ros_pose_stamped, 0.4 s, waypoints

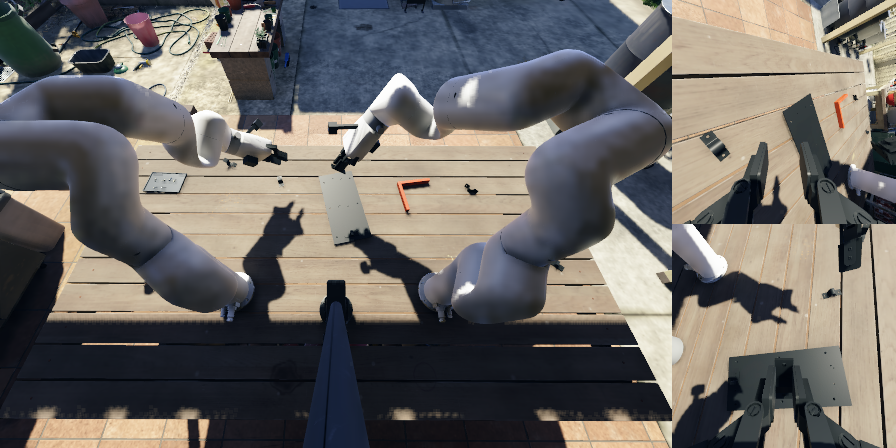R 424 -16 209, -20 57 -80, 98 13 -15, 17. L 500 209 146, 23 -70 -67, -20 -71 67, 34. Camera -97 0 788, 46 0 -89, 0 -100 0
right_pose: {position: {x: 0.4240, y: -0.0162, z: 0.2086}, orientation: {x: -0.643, y: -0.696, z: -0.150, w: 0.282}}
right_gripper: {position: 0.0169}
left_pose: {position: {x: 0.4999, y: 0.2092, z: 0.1464}, orientation: {x: 0.912, y: -0.050, z: 0.149, w: 0.378}}
left_gripper: {position: 0.0337}

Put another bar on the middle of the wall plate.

right_pose: {position: {x: 0.3962, y: -0.0184, z: 0.1396}, orientation: {x: -0.638, y: -0.761, z: -0.061, w: 0.104}}
right_gripper: {position: 0.0000}
left_pose: {position: {x: 0.5017, y: 0.2205, z: 0.1276}, orientation: {x: 0.979, y: 0.054, z: 0.056, w: 0.190}}
